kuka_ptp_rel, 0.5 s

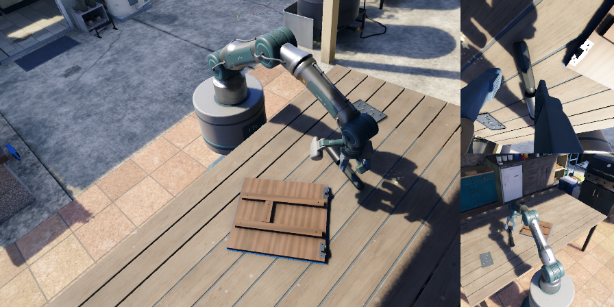R joints 10 54 60 9 80 -144, 681 -76 836, -21 19 -96, -75 -66 3, 62. Torso joints 58. Base. Camera 1053 -800 1770, -57 40 -72, 69 71 -15

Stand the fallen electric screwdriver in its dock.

PTP_REL {A1 -1.77, A2 2.96, A3 -5.23, A4 -1.90, A5 6.18, A6 -14.71}
